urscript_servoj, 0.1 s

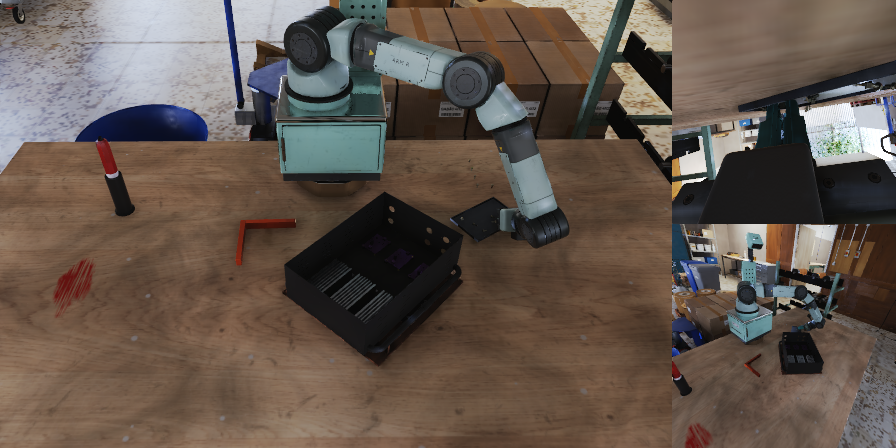R joints -59 84 -15 61 52 88 21, 188 422 21, -82 -3 -58, 4 -100 0, 6. Camera 1176 1 897, -74 1 -67, 1 100 0
servoj([-1.0224, 1.4602, -0.2553, 1.0640, 0.9159, 1.5275, 0.3644])
rq_move(238)

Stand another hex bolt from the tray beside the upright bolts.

servoj([-1.0313, 1.4274, -0.2582, 1.0958, 0.9069, 1.5245, 0.3610])
rq_move(241)
